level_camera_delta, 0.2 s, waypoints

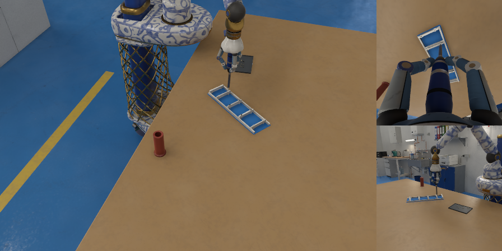R 170 901 1251, -2 100 -3, 95 1 -31, 20, tips 0 -18 145, 19 11 145, -13 8 145. Base. Camera 1056, -1 71 71, 100 1 0

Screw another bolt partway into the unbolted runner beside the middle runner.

R500506500500500500497t499529481i467477474m531481474 B500500500
